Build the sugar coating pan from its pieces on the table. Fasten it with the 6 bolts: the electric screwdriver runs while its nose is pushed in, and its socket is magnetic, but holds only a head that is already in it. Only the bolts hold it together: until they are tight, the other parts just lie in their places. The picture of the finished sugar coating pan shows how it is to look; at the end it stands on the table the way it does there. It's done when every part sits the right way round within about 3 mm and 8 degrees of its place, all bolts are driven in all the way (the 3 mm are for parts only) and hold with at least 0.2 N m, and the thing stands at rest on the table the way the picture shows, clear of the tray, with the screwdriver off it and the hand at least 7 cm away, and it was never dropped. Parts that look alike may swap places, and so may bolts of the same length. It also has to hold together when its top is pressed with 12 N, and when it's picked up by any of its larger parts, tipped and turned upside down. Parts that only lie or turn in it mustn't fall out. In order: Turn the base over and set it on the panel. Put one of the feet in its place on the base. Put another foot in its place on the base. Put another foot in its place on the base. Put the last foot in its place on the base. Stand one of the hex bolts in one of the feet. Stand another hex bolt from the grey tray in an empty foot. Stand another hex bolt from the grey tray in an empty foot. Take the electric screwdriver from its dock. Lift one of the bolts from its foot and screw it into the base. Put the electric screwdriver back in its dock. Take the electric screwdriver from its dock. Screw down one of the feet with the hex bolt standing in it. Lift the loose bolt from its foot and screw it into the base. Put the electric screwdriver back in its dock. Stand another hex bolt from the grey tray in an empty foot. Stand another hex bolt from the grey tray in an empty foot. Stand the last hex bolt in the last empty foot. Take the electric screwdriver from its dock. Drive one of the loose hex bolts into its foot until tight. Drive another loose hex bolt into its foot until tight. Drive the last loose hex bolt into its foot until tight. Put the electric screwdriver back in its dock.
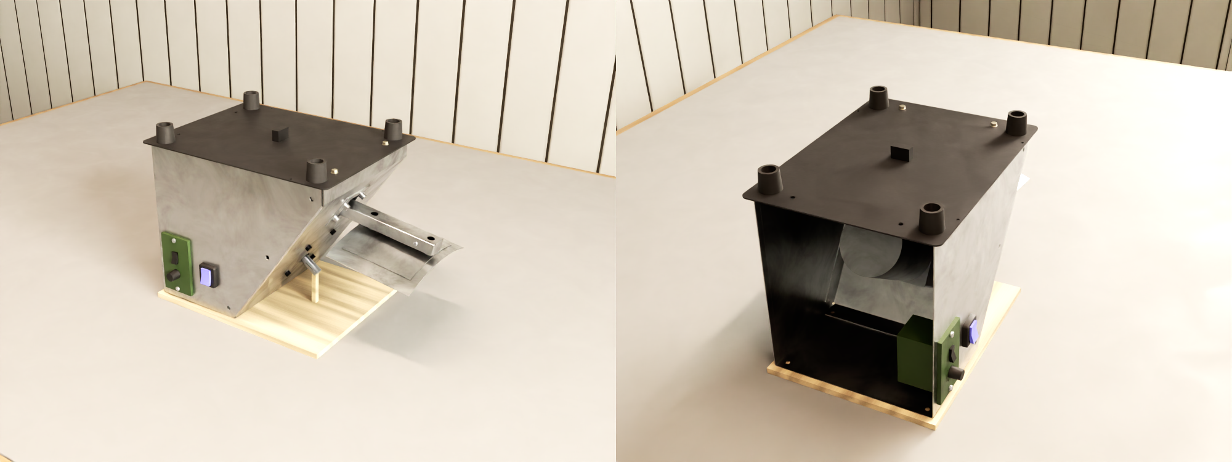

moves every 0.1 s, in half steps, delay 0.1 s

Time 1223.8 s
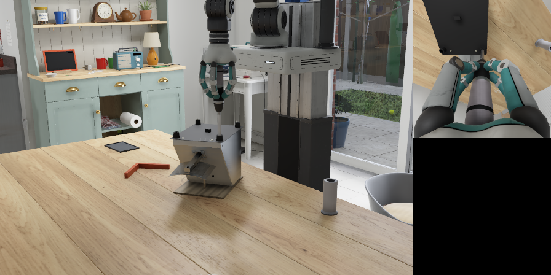C515 R508561616498600500527500404025t500479646i519493647m512516646r488516646l480493647e540435691

R499506504t497520488
Rt497520488
R501504503t497520488
Rt497520488
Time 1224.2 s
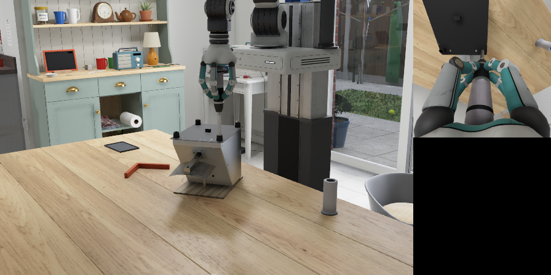C515 R508561617498600500527500404025t500479646i519493647m512516646r488516646l480493647e540435690

Rt497520488
Rt497520488
Rt497520488
Rt497520488
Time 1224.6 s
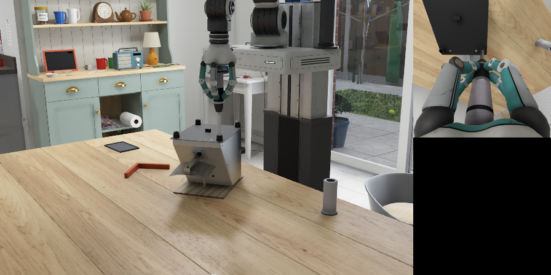C515 R508561616498600500527500404025t500479646i519493647m512516646r488516646l480493647e540435690

R502504504t497520488
R502506504t497520488
Rt497520488
R499504504t497520488i474507483
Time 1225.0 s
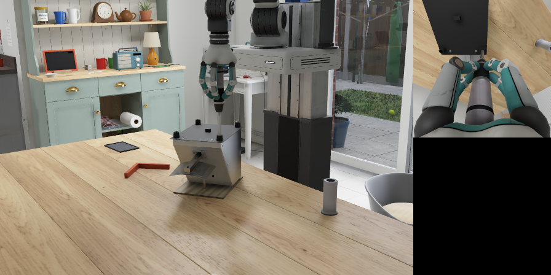C515 R508561616498600500527500404025t500479646i519493647m512516646r488516646l480493647e540435690

Rt497520488
Rt497520488
Rt497520488
Rt497520488
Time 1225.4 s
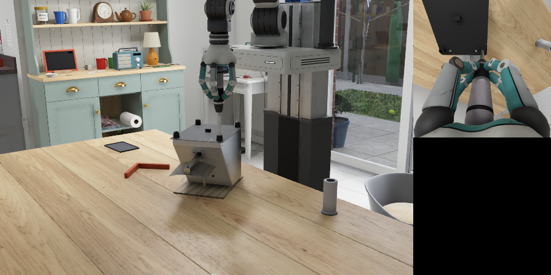C515 R508561616498600500527500404025t500479646i519493647m512516646r488516646l480493647e540435690

Rt497520488
Rt497520488
Rt497520488
Rt497520488
